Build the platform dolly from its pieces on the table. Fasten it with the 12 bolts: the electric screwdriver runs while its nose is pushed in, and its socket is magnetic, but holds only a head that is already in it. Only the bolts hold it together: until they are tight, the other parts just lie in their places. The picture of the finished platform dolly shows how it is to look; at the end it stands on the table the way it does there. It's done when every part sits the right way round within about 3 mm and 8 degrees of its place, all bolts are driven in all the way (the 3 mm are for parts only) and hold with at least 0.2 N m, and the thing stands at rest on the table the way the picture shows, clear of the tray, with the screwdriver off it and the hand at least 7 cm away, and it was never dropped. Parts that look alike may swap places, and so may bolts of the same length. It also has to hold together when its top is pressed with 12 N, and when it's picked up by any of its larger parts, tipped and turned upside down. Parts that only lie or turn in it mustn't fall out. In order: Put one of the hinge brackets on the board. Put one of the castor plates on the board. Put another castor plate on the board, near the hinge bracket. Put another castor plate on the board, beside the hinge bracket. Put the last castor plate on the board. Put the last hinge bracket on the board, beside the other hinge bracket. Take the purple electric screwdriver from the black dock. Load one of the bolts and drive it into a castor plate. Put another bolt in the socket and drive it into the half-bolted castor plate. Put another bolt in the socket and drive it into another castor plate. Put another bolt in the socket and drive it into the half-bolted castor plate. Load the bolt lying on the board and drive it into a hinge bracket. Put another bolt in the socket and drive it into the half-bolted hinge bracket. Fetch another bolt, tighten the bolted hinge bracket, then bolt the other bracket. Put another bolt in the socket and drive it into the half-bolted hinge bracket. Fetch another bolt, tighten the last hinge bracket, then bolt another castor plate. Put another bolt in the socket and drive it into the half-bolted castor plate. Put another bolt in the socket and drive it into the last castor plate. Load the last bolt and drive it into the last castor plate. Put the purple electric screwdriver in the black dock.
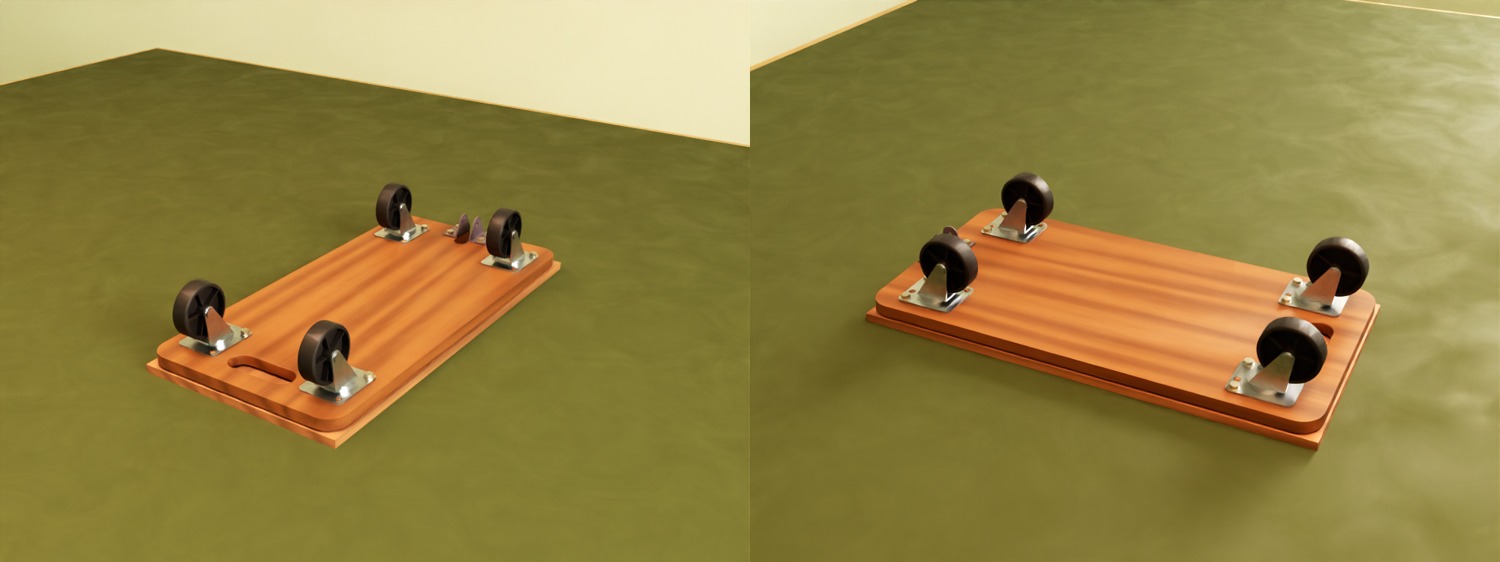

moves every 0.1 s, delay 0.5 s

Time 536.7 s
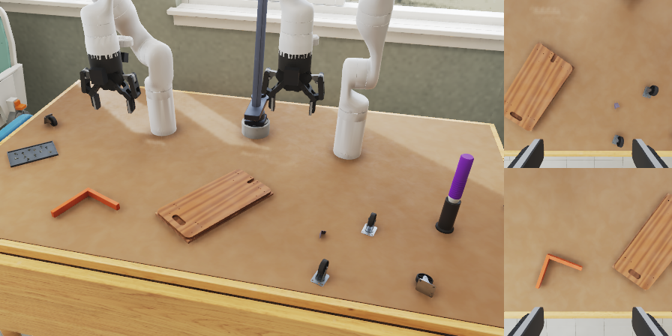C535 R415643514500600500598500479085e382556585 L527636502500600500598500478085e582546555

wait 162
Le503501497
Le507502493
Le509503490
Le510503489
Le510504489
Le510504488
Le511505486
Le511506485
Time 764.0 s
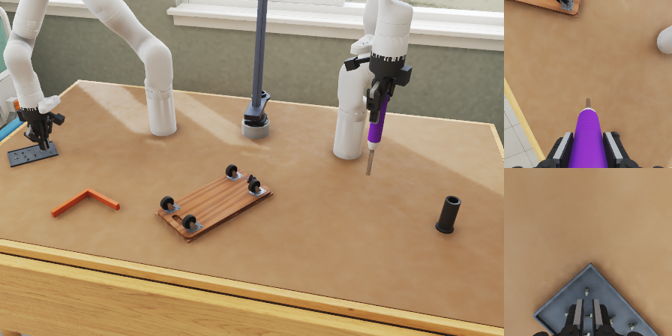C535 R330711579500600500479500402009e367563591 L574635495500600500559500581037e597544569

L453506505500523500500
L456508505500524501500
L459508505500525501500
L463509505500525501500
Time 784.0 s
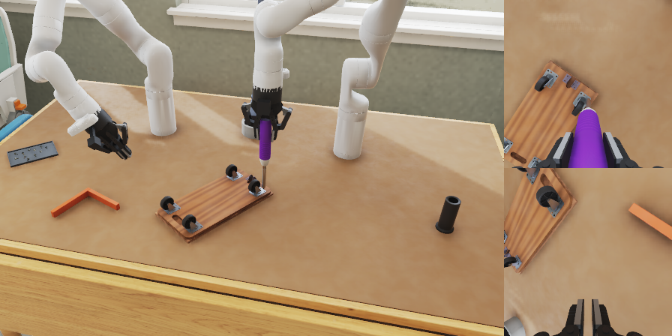C535 R408690535549587505413549500008e372562583 L512667523499600501598501478037e584556529

R471502513509522507500
R471502512508523507500e504496505
R471503513508523506500
R471502512508523506500
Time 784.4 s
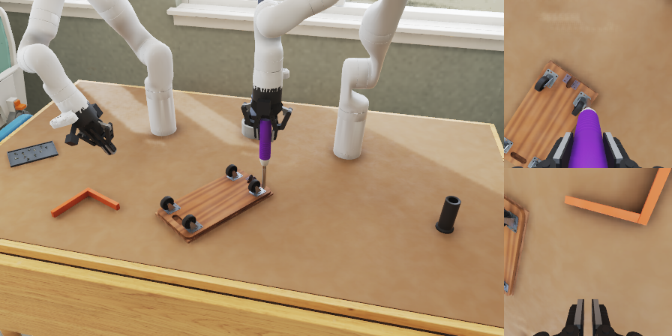C535 R396690541543590504415538535008e377558586 L512667523499600501598501478037e584556529

R471502512507523507500
R470503512507523507500
R471504513507523506500
R471504511506523506500 L500499500500500499500
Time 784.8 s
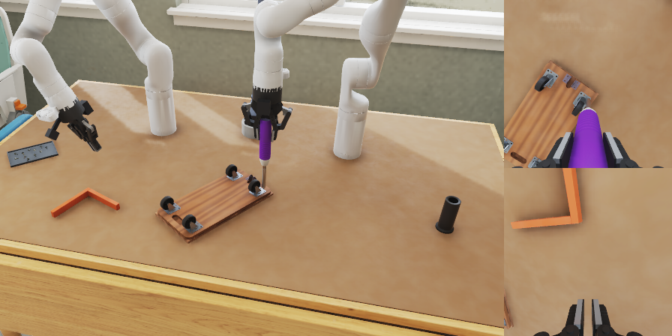C535 R384691546535594504429524566008e380556588 L512667523499600501598501478037e584556529

R471505512505523506500
R471505512505523506500
R471505512505524506500
R471506512504524506500
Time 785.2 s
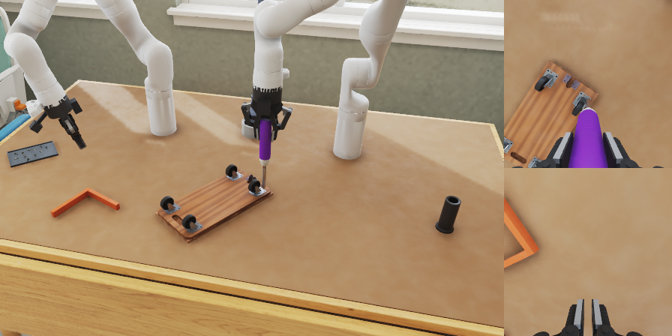C535 R371692551528596503455510589008e381555588 L512667523499600501598501478037e584556529

R471507512504524506500
R471507512504524506500
R470507511503524506500
R470509513502524506500
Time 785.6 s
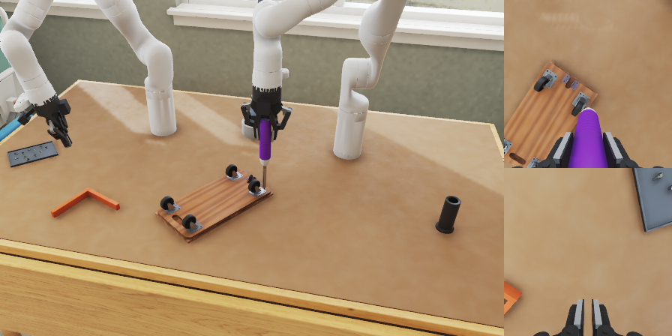C535 R359694557521598502487501599008e381556587 L512667523500600501598500478037e584556529

R470510513502524506500
R471510512501524506500
R472510511501523506500
R475514511501521505500
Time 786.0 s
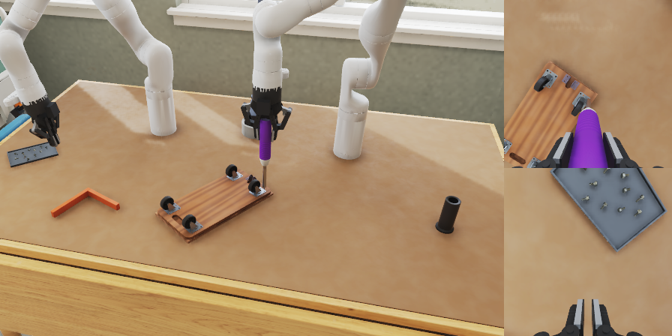C535 R346696562513599502524495597008e379557585 L512667523500600501598500478037e584556529

R480517508500516504500
R487519506500511503500
R493518503500506502500
R497515501
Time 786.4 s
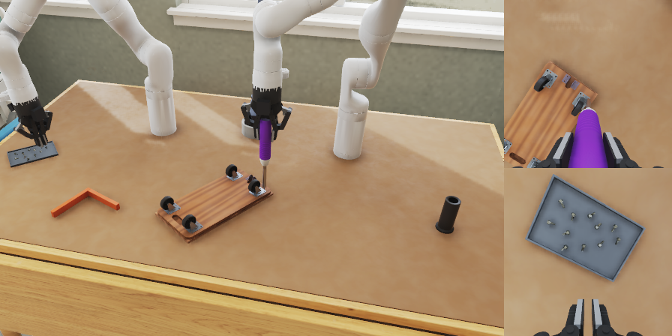C535 R334700567505600501557496582008e376560582 L512667523500600501598500478037e584556529

R499509500
R501504500499500500500
hold
hold
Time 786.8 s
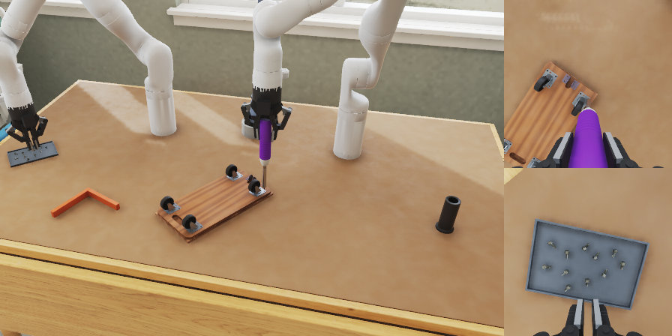C535 R325707570500600501575499566008e371564579 L512667523500600501598500478037e584556529

hold
hold
hold
hold
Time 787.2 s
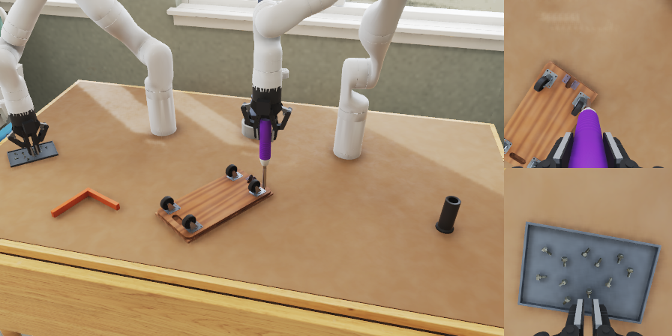C535 R324712571500600501577500564008e368567578 L512667523500600501598500478037e584556529

hold
hold
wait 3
R500501500 L500500500
R500503500 L500501499
